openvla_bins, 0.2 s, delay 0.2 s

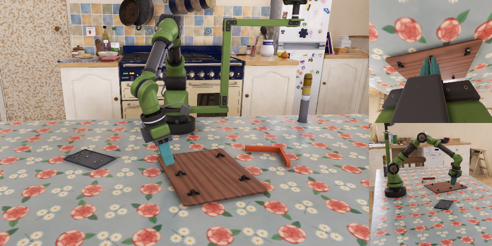R -47 105 870, 26 89 38, -29 -31 91, 6. Camera 433, 1 -95 -31

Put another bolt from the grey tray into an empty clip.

128 133 130 128 128 128 0
